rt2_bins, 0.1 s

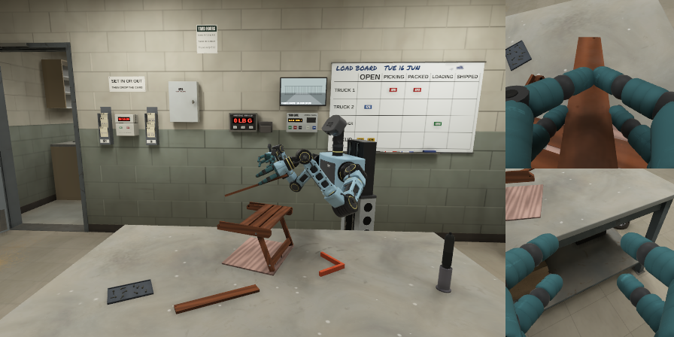R 442 -270 302, 67 66 -34, 71 -71 0, 45, tips 18 -31 131, 19 31 131, -19 31 131, -19 -31 131. L 625 354 337, 86 -19 -47, -33 -92 -21, 0, tips 19 9 127, 19 -4 126, -19 -24 131, -19 23 131. Base. Camera 951 1632 625, -22 -96 -18, -97 22 0

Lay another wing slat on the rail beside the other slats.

0 128 128 128 128 128 128 151 128 128 128 128 128 128 128 128 128 128 128 128 128 128 128 128 128 128 255 128 128 128 128 128 128 128 128 128 128 128 128 133 119 132
